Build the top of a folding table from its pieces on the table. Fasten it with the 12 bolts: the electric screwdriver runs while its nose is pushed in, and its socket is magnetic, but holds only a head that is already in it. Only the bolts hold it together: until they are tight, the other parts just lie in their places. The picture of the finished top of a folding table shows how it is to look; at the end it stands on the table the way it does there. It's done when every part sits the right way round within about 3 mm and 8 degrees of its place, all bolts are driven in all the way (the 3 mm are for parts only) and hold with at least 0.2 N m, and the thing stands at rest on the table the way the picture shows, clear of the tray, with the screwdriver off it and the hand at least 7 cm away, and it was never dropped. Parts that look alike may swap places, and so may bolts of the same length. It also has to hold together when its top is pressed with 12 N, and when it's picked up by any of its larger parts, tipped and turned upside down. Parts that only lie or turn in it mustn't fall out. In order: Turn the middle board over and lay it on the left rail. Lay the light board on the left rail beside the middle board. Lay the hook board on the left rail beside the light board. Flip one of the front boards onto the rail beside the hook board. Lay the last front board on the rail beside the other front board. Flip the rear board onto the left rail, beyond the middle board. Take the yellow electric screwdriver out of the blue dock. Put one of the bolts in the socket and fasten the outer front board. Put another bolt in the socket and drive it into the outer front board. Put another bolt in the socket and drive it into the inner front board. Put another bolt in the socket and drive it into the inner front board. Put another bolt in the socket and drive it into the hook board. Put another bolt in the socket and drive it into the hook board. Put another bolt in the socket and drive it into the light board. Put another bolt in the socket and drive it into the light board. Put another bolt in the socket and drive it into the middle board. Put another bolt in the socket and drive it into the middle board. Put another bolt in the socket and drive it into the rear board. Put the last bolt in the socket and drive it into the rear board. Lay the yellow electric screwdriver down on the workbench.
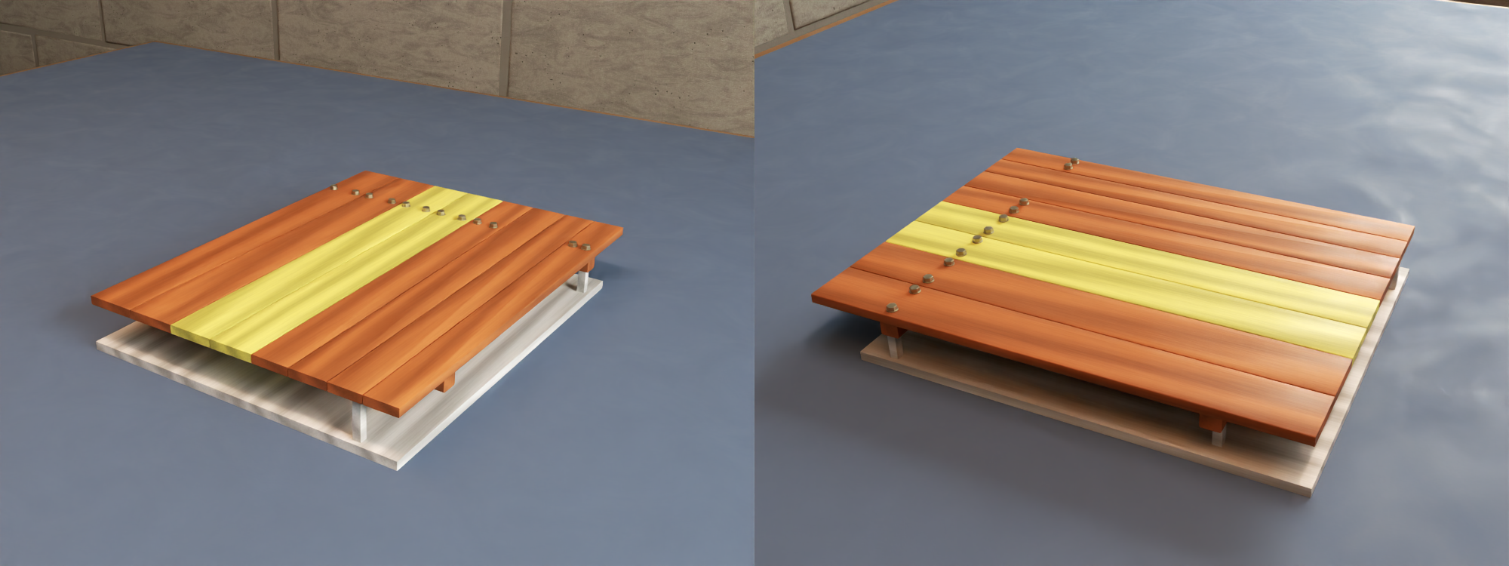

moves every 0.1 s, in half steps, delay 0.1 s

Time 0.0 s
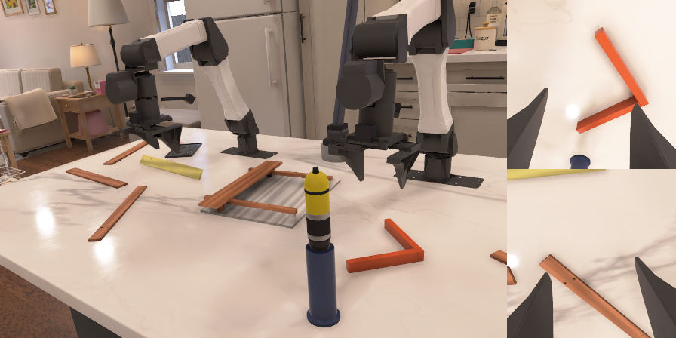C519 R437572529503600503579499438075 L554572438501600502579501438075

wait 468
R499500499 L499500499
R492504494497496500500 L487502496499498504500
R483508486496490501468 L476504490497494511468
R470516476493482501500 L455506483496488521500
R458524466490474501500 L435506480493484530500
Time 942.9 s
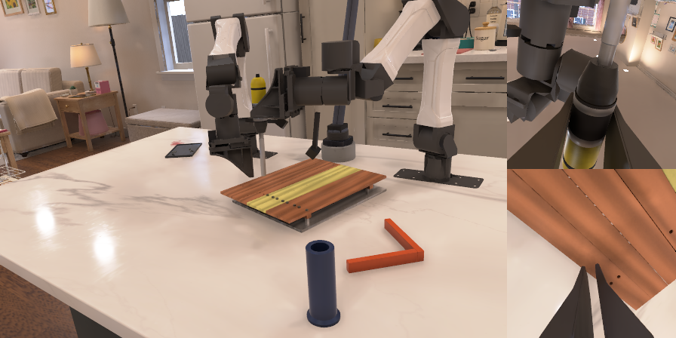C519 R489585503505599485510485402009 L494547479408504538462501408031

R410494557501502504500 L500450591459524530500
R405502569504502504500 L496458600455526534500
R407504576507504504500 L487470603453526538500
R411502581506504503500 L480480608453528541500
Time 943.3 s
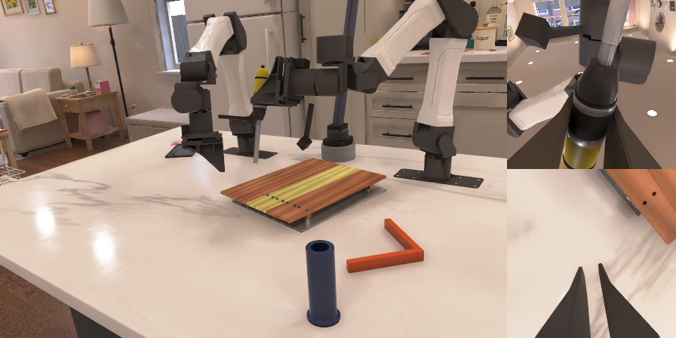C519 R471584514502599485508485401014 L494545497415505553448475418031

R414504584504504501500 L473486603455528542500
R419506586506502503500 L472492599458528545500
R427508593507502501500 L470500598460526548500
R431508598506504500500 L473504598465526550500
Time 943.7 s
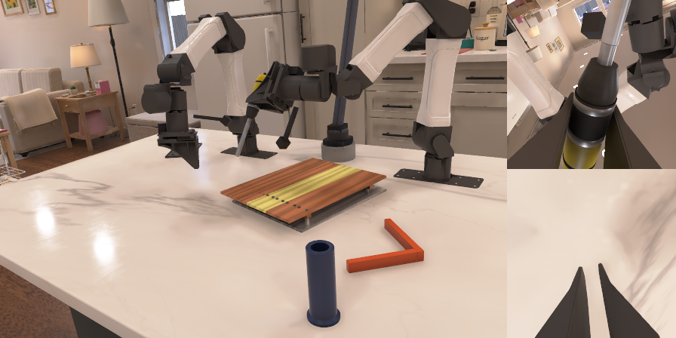C519 R454585529499599488505488401014 L491551518427506568440446441031

R435508602 L476504600466526551500
R438506605506504500500 L482500600469526551500
R444504605504504499500 L489492599473526552500
R446504605504504499500 L494484591477524551500
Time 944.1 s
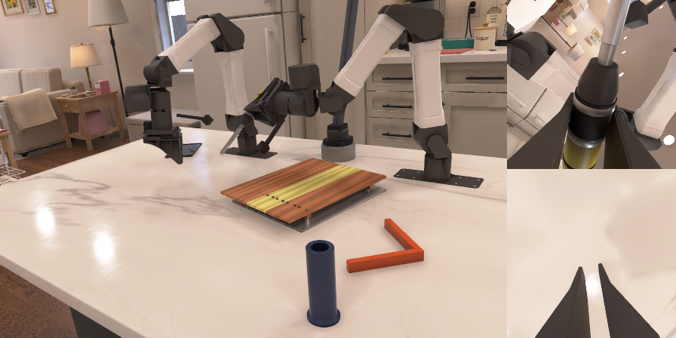C519 R440587549498600491502491400014 L489561538440508580444424466031

R453502609504504499500 L496476578482518550500
R459500609503504497500 L497468565487514544500
R466502610 L497460548492512540500
R470502612503502494500 L494454531496508533500
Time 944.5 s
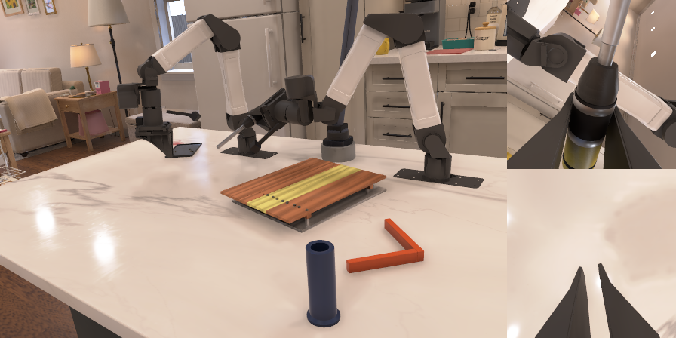C519 R430587570499600493498493400014 L491566552450510586453413483031

R476500612503504494500 L490448516
R480500610501504496500
R487500612500504497500
R490504606500504497500
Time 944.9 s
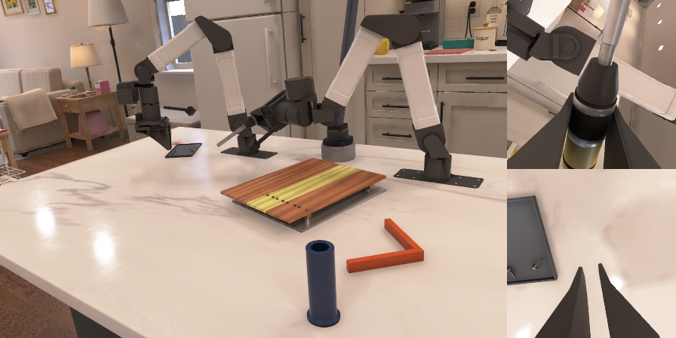C519 R425588592501600494496494400014 L492567555452510587455412485031

R494512593
R497518574500502497500
R503522554
R500524537501500496500
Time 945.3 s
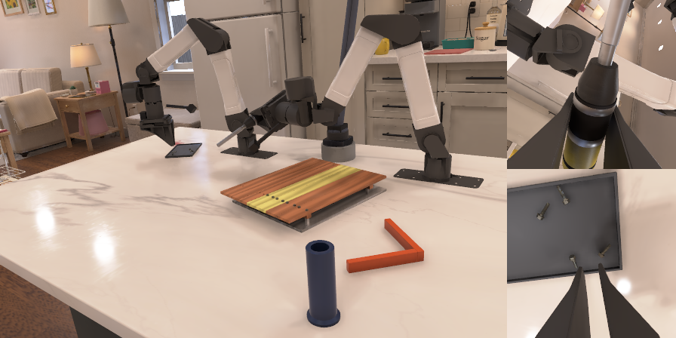C519 R425590608502600494493494400014 L492567555452510587455412485031

R499522521
R501518510
hold
hold
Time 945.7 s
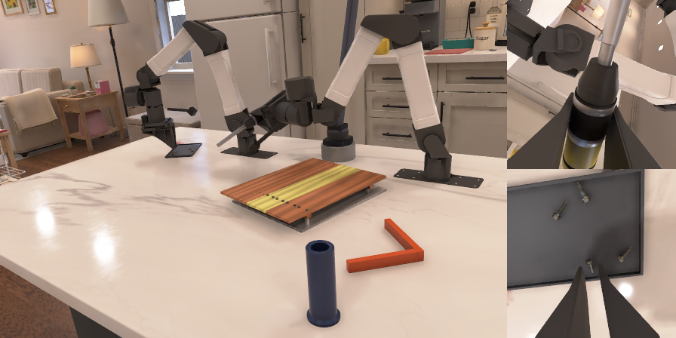C519 R425593612503600494493494400014 L492567555452510587455412485031

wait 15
R500506503
R500508503500500500500
R500512503
R501516501
R503518503
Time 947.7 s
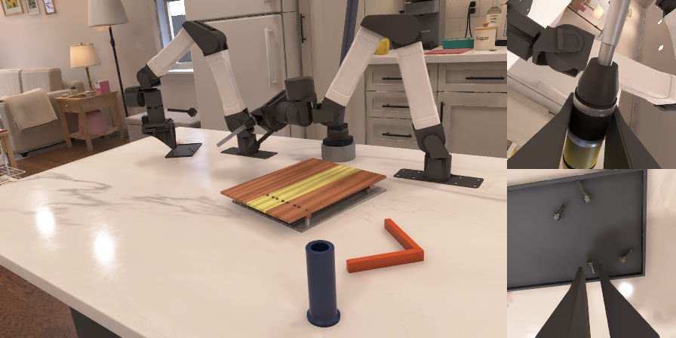C519 R424594611503600494493494400014 L492567555452510587455412485031

R501516501
R500512503
hold
R501506501
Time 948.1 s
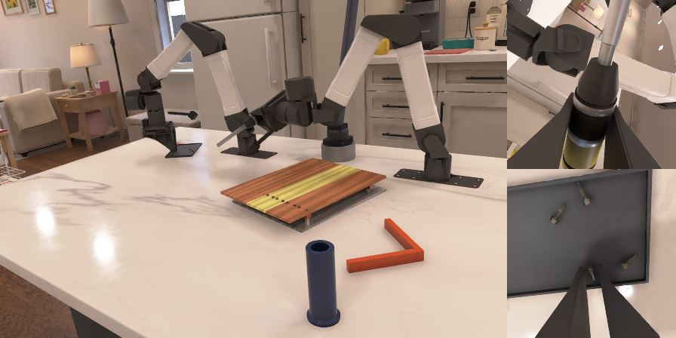C519 R424597612503600494493494400014 L492567555452510587455412485031

hold
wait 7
R501508501
R503512500
R503512500
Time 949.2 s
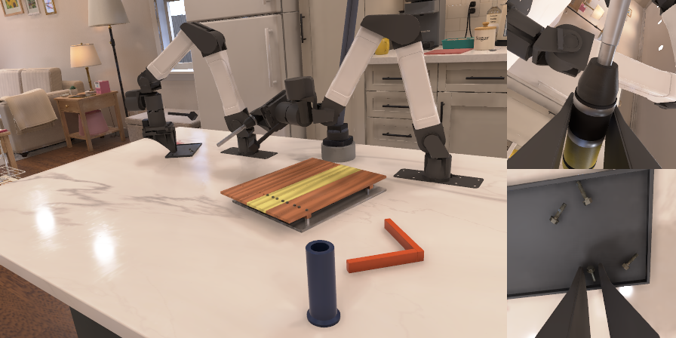C519 R424597612503600494493494400014 L492567555452510587455412485031

hold
R501508501500500500497
hold
R501510501500502500497
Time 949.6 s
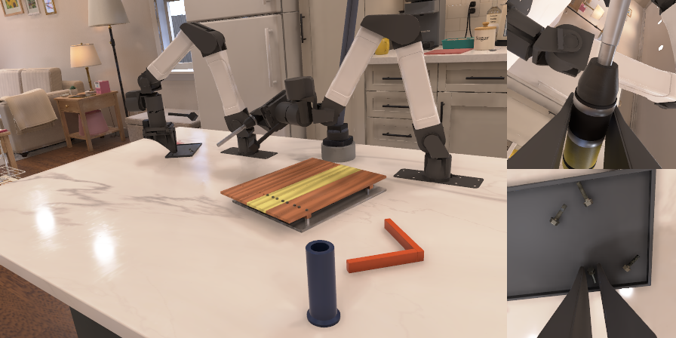C519 R424598612503600493495493400011 L492567555452510587455412485031

hold
R501508499499500499497
hold
hold
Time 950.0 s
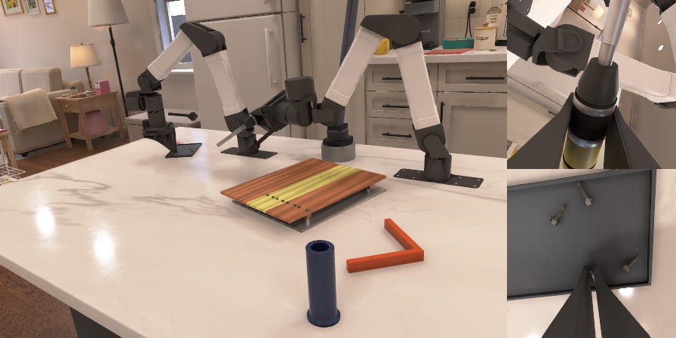C519 R424598612503600494493494400006 L492567555452510587455412485031

hold
hold
R501510499499500499508
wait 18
R501508499
R501506499
R500502500
R500494500500500500500
R499488499
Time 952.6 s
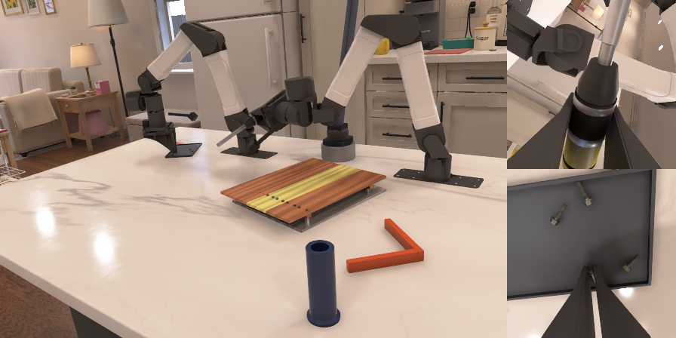C519 R425597612503600494493494400006 L492567555452510587455412485031

R501484499499498501500
R503484497500496503500
R504488499501494504500
R507498496500494503500
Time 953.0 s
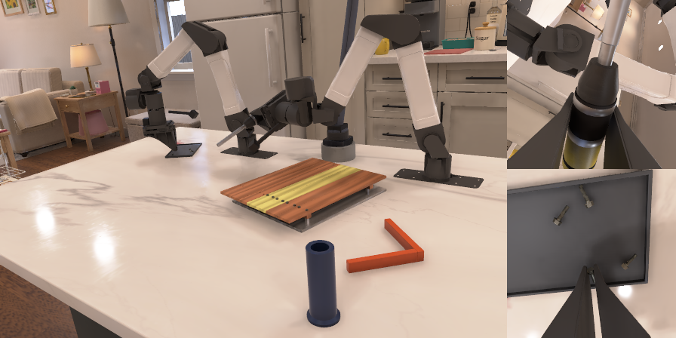C519 R425595611503600494495494400006 L492567555452510587455412485031

R511508494
R510514496500496500500
R504512499
R500508500
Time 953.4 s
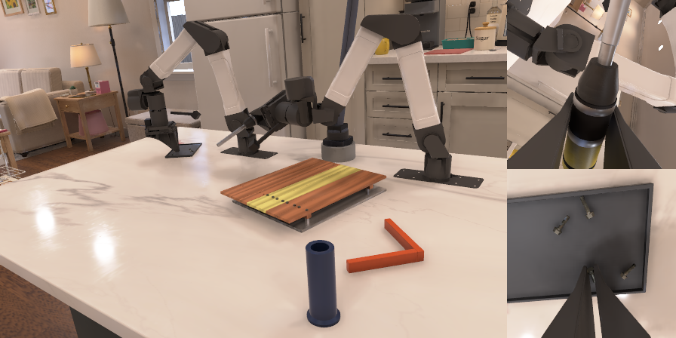C519 R427597611503600495497495400006 L492567555452510587455412485031

R499504499501498501500
hold
hold
hold
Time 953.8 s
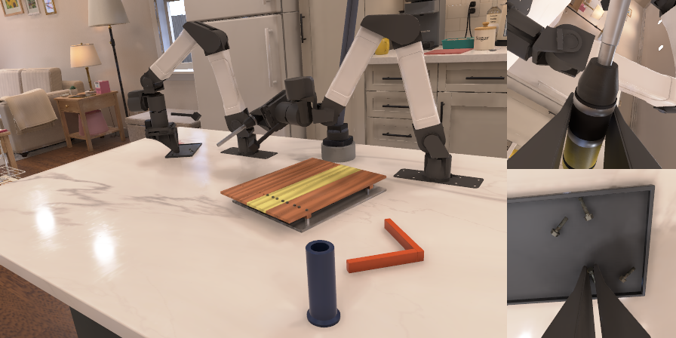C519 R427598611503600494499494400006 L492567555452510587455412485031

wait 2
R500502500500500500514
R500502500500500500505
R500502500501498501500
R500502500501498501497
hold
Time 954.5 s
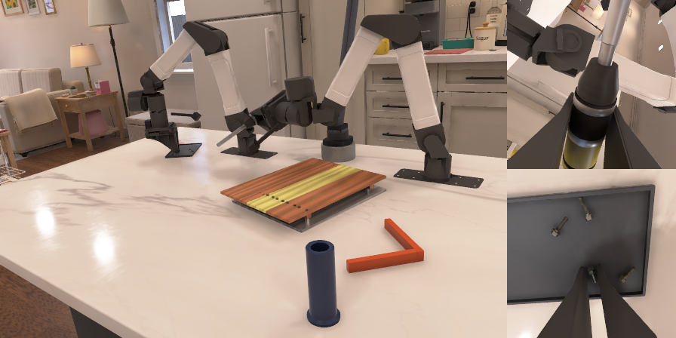C519 R427598611502600495499495400011 L492567555452510587455412485031

hold
R501502499500500500497
hold
hold
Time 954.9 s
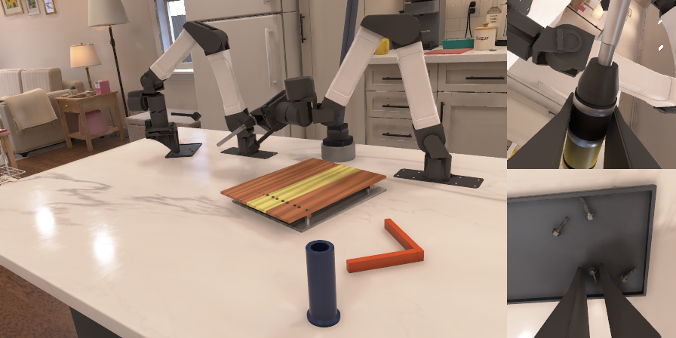C519 R427598611502600495499495400014 L492567555452510587455412485031

hold
hold
L487446504501500524500
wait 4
R500500500
R500496500
R496490499
R490484499499500501500
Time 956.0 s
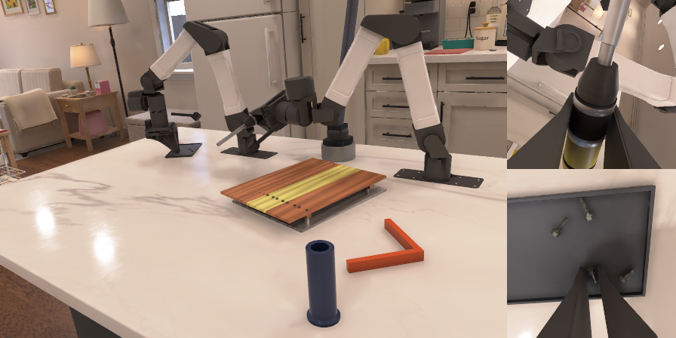C519 R427597610503600495499495400012 L492567555452510587456411486031

R486480500499500501503
R484482499
R487490499499500499500
R493496499499500499497
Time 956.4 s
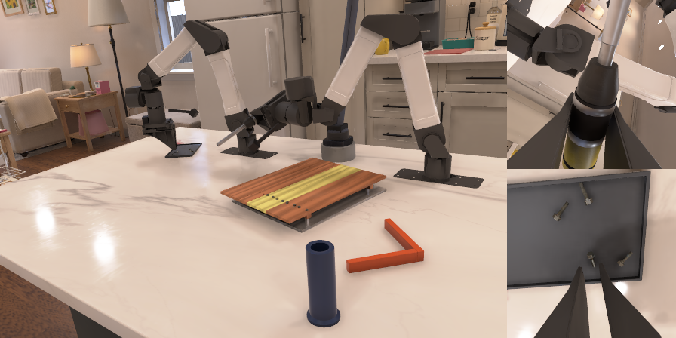C519 R425594611502600494499494400015 L492567555452510587456411486031

hold
hold
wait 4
R501500496499500499503
hold
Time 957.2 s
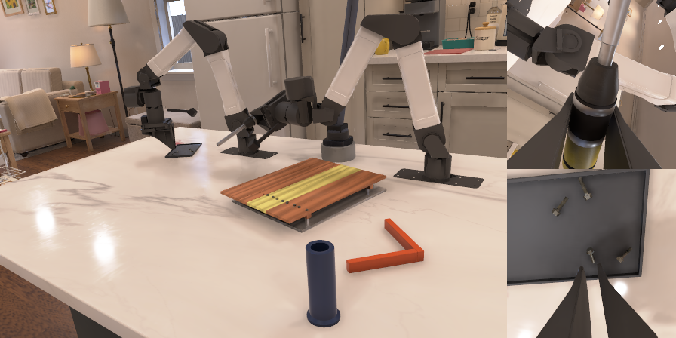C519 R424594611502600494499494400012 L492567555452510587456411486031

R503498497500502497497
hold
R500500497499500499500
hold
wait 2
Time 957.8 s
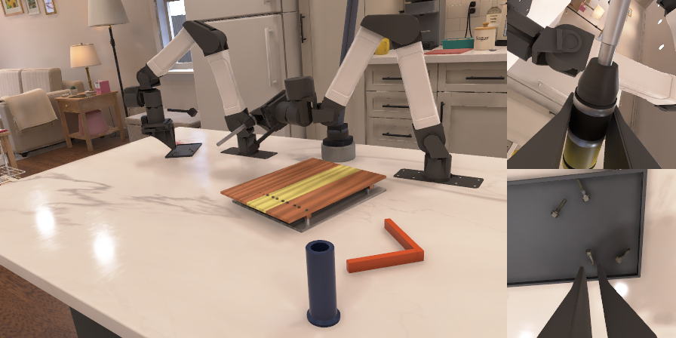C519 R424594611503600494498494400012 L492567555452510587456411486031

R499500499499500499503
hold
R499500499500498500497
hold
hold
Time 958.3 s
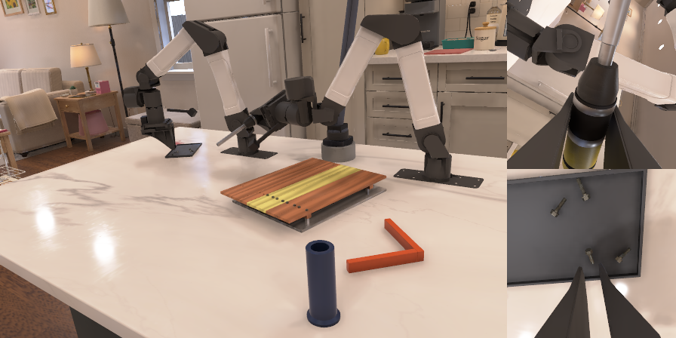C519 R424594611503600494499494400013 L492567555452510587456411486031

R501500499499500499500
hold
R500500497
hold
R501500499499500499503
hold
R500500497500500500497
hold
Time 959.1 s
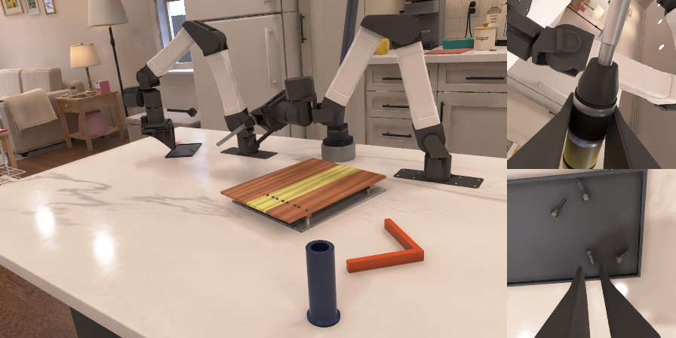C519 R424594611503600493498493400015 L492567555452510587456411486031

hold
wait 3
R501500499499500499503
hold
R499500499500498500497
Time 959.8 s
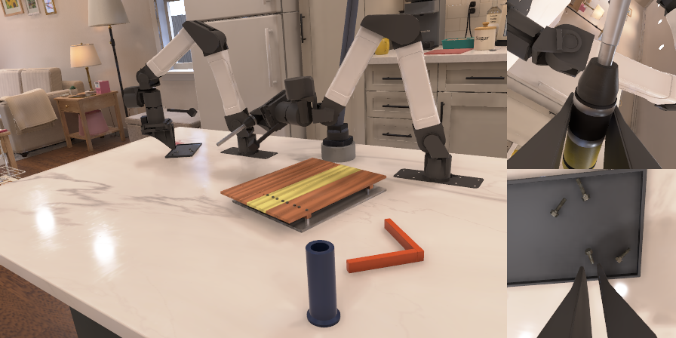C519 R424594611503600493498493400014 L492567555452510587456411486031

R499500499
hold
hold
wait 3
R500500497500500500503
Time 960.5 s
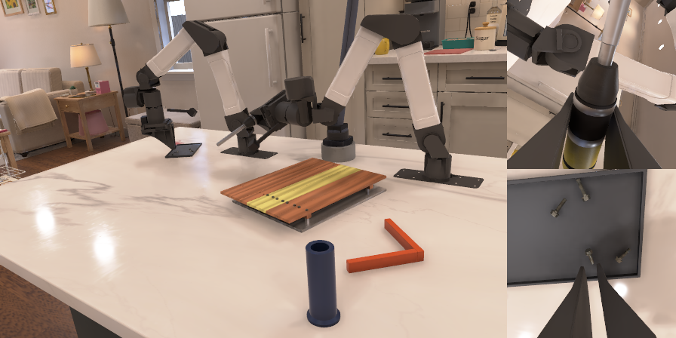C519 R424594611503600494499494400011 L492567555452510587456411486031

hold
R501500499499500499497
hold
hold
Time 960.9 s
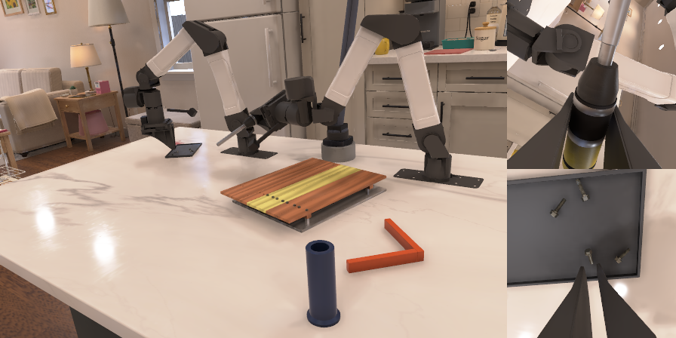C519 R424594611503600493498493400011 L492567555452510587456411486031

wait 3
R499500499500500500503
hold
R500500500499500499497
hold
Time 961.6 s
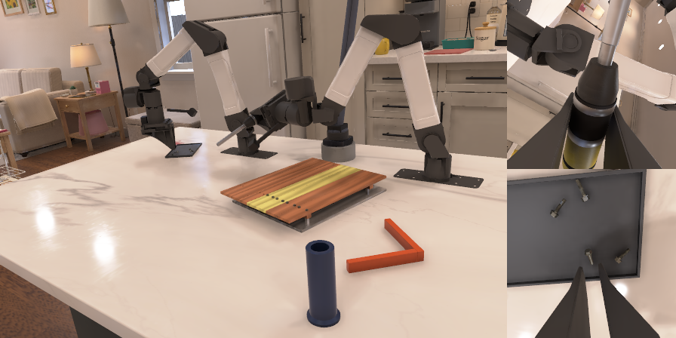C519 R424594611503600494498494400014 L492567555452510587456411486031

hold
R500504500501500501500
R501510501
R506514500
R504514496
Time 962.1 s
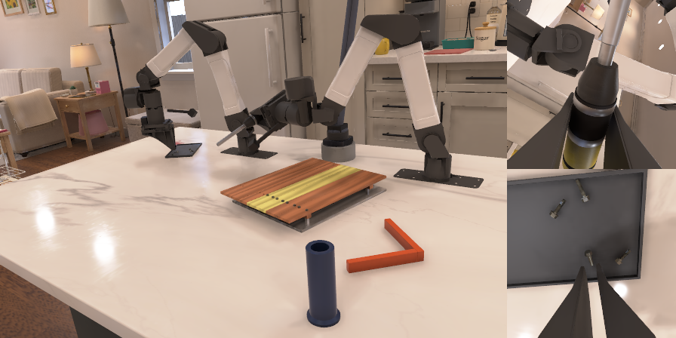C519 R424595611500600499494499400010 L492567555452510587456411486031

R504514499
R503512500500500500500
hold
hold
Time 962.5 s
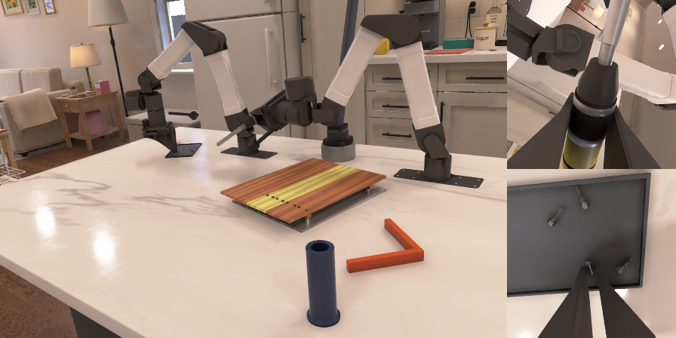C519 R425597610503600494499494400010 L492567555452510587456411486031

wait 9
R497506500
R496510501
hold
R497506500500500500497
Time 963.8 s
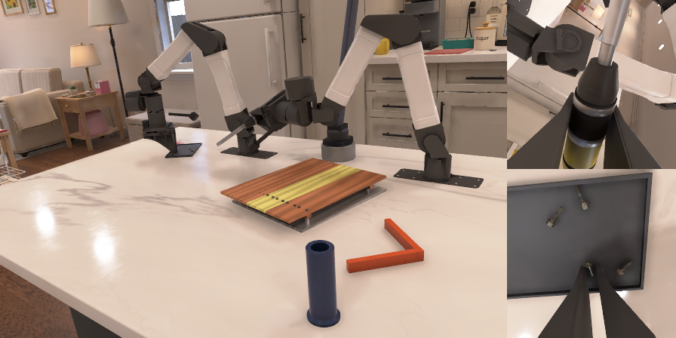C519 R425598611504600492499493400010 L492567555452510587456411486031

hold
R496506499500500500497
hold
hold
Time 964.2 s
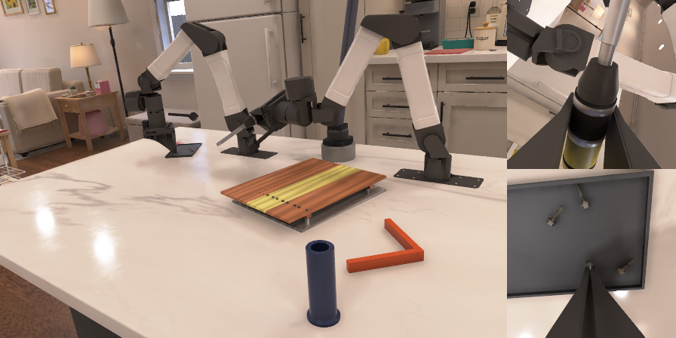C519 R425598611503600494498495400001 L492567555452510587456411486031

hold
hold
R497506500500500500505
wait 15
R497504500
R497500500
R497494500
R497486500
R497478494499500501500
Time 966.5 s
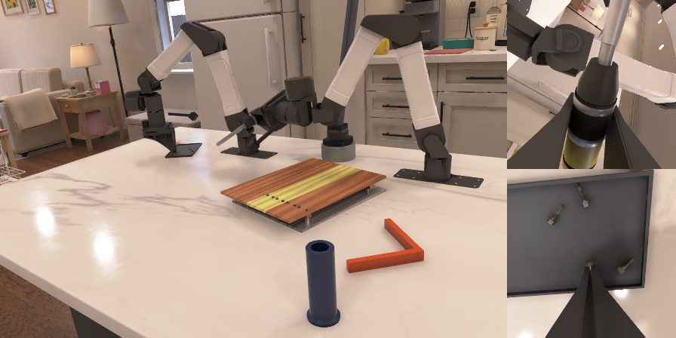C519 R425597611503600494498494400002 L492567555452510587456411486031

R497474486496498501500
R499472470493496501500
R497474452487494501500
R500480432483492500500
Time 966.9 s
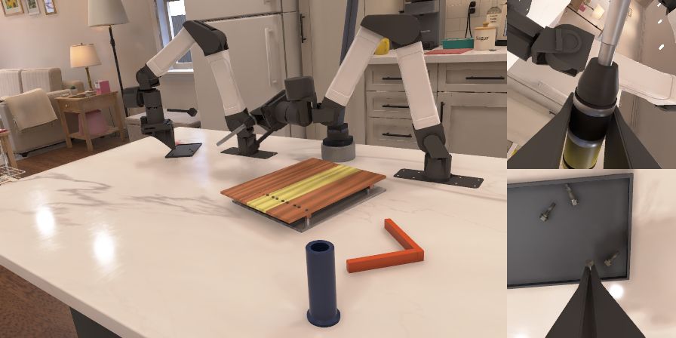C519 R425593607503600491500491400002 L492567555452510587456411486031

R503482415479488501500
R508484401475486500500
R517484393472486497500
R528486392472486492500
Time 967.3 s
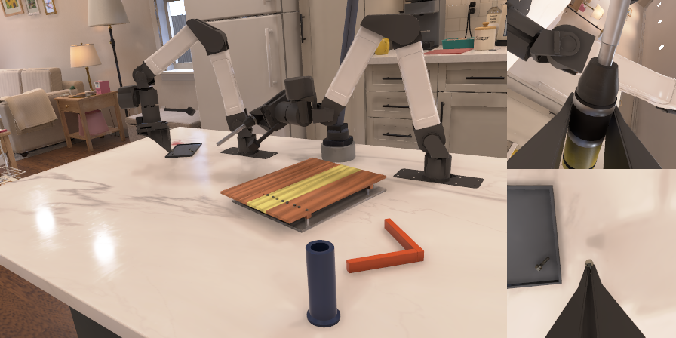C519 R425590589504597476509476403002 L492567555452510587456411486031

R537484392470484490500
R542480395472484489500
R548478398473484487500
R555476400473484484500
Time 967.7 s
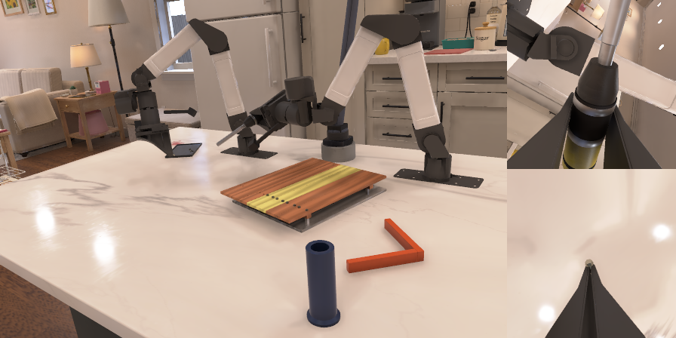C519 R431587569513590459517457411002 L492567555452510587456411486031

R562474404472484483500
R566470408473484482500
R572468414476484479500
R575466422477484477500
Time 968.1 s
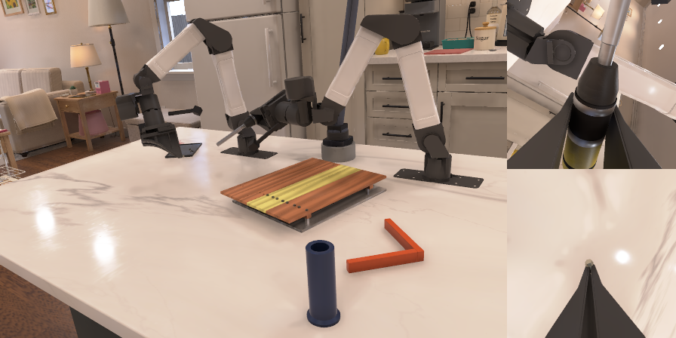C519 R442582550528579445521439423002 L492567555452510587456411486031

R576466435479484479500
R571466452482486482500
R566470465486488483500
R555474479490492487500
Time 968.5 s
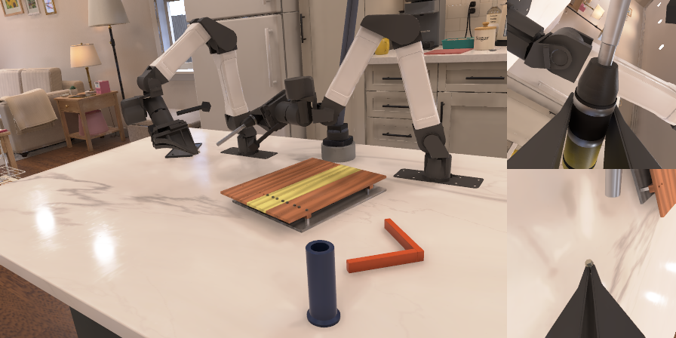C519 R456576538544566439520427435002 L492567555452510587456411486031

R547478490496496490500
R535484499499498493500
R523490503
R511494503
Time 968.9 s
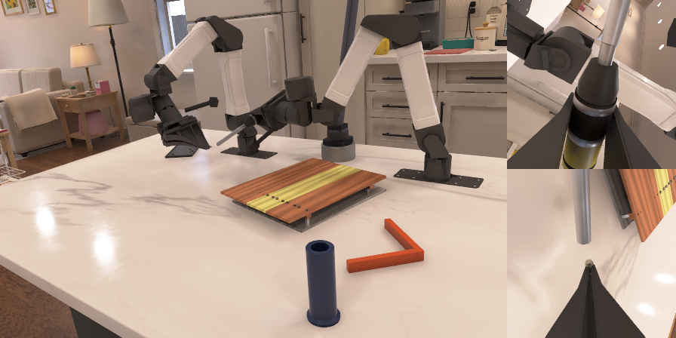C519 R464573536549562438518424438002 L492567555452510587456411486031

R507496501
hold
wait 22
R508500503
R511504506500500500500
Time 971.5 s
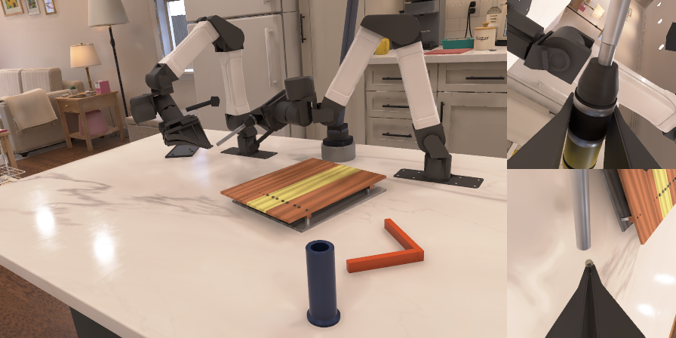C519 R464573536549562439518424438002 L492567555452510587456411486031

R513504507
R511502506
hold
hold
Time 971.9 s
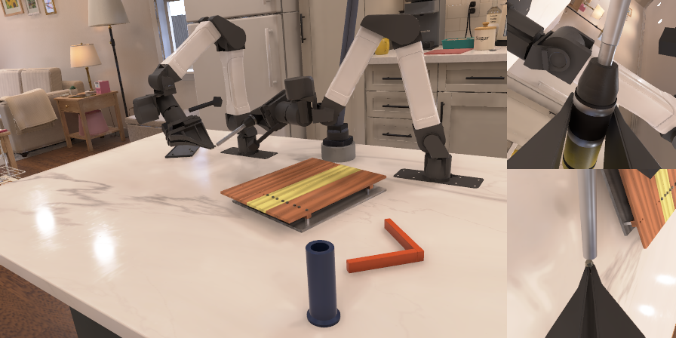C519 R466573537549562439518424438002 L492567555452510587456411486031

hold
R501500499499500501500
hold
hold
R503500500
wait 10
R503498500
R506496503500500500500
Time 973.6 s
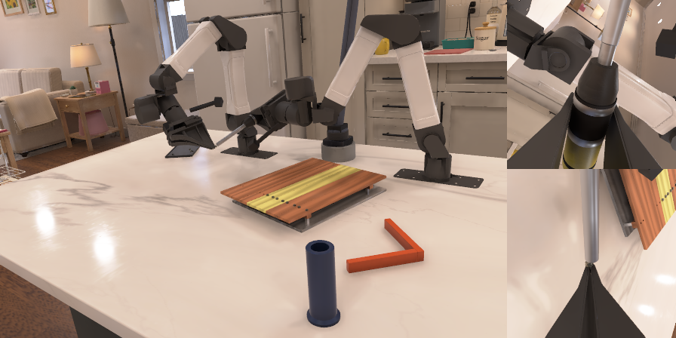C519 R467574537549562439518424438002 L492567555452510587456411486031

R506496503
R507496501
R510496501500500497500 L484450499503498523500
R510492504501500493500 L483454494501496521500
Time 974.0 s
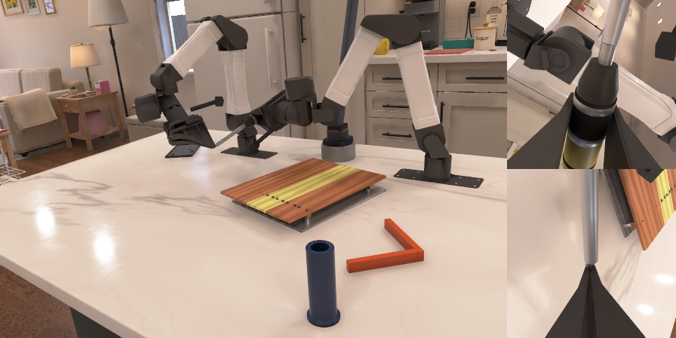C519 R467573538549562439518424438002 L492567555452510587456411486031

R511490503 L486456500
R514486500501500493500 L487460501501498518500
R510486499 L487462496501498516500
R511484497500500492500 L487464496
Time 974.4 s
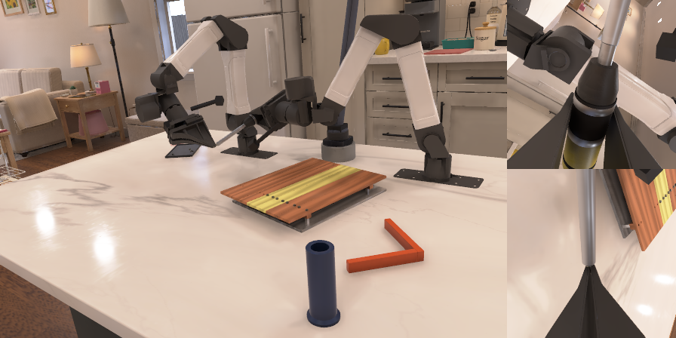C519 R468573538549561438518423438002 L492567555452510587456411486031

R513486499 L486462497501496516500
R511490500501500493500 L483458492501494518500
hold
R513490501
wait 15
R513490501503502492500
R513490501504504490500 L483458494
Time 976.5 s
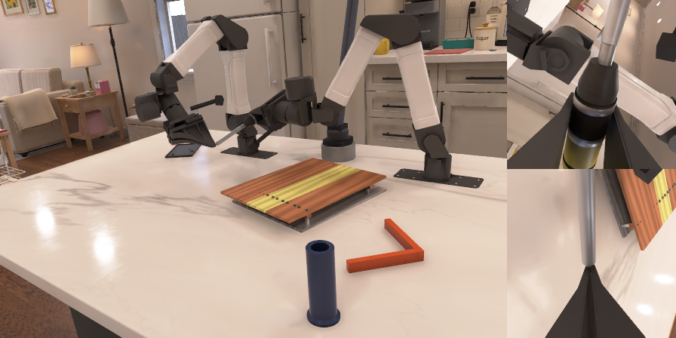C519 R467572538549561438518424438002 L491567555451510587456411486031

R514492503507506487500 L483456492
R514492503511510483500 L483454492
R516492504514512483500 L482452490500494520500
R517492506516512482500 L480450489
